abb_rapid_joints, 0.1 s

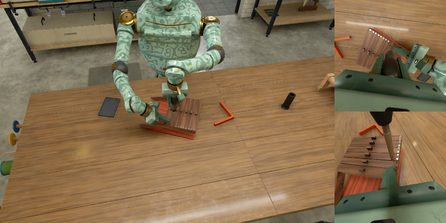R joints 77 5 -51 47 -114 93 -100, 621 41 98, -13 76 -64, 99 17 0, 0. L joints 108 8 -76 54 133 -132 -76, 628 79 239, 0 0 -100, 17 -99 0, 34. Torso joints 229. Base. Camera 1370 120 1068, -64 -6 -77, -10 99 0
T_ROB_R: MoveAbsJ [76.7,4.9,-50.7,47.5,-114.4,93.1,-99.8], vmax, fine, tool0;
T_ROB_R: g_MoveTo 0.0;
T_ROB_L: MoveAbsJ [107.6,8.3,-76.3,54.1,133.4,-131.9,-76.3], vmax, fine, tool0;
T_ROB_L: g_MoveTo 34.1;
Set_torso [228.6];
Set_base [0.0,0.0,0.0];

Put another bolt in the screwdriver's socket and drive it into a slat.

T_ROB_R: MoveAbsJ [76.6,5.0,-50.7,47.7,-114.5,93.1,-99.7], vmax, fine, tool0;
T_ROB_R: g_MoveTo 3.9;
T_ROB_L: MoveAbsJ [107.8,8.2,-76.3,53.9,133.7,-132.1,-76.2], vmax, fine, tool0;
T_ROB_L: g_MoveTo 0.0;
Set_base [0.1,0.0,0.0];
